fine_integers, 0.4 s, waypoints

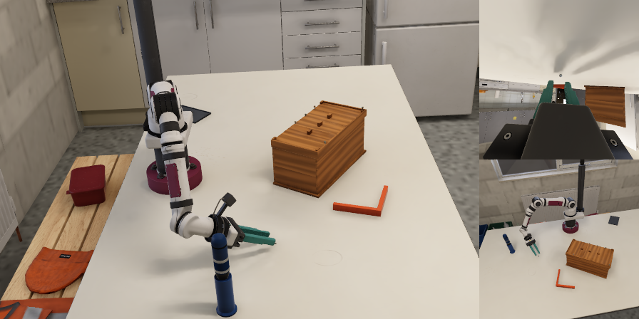R 295 -350 30, 77 39 -50, -45 89 0, 22. Camera 363 -1603 975, -8 87 -49, 100 5 -8
29484,-35005,2971,-4916,20495,2828,2232

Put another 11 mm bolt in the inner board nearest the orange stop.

30161,-34371,1244,-5096,20461,2948,1032
